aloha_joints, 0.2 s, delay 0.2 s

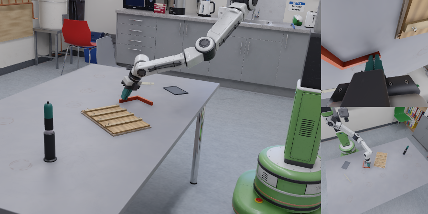R joints -71 48 78 51 -64 -50 -124, 860 307 37, 44 -6 -90, 47 87 17, 6. Torso joints 542. Base. Camera 59 2062 682, 30 -89 -34, -94 -34 7
[-1.241, 0.842, 1.357, 0.895, -1.124, -0.881, -2.160, 0.07, 0.542, 0.000, 0.000, 0.000]

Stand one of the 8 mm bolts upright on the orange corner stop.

[-1.237, 0.842, 1.357, 0.888, -1.119, -0.877, -2.161, 0.23, 0.542, 0.000, 0.000, 0.000]
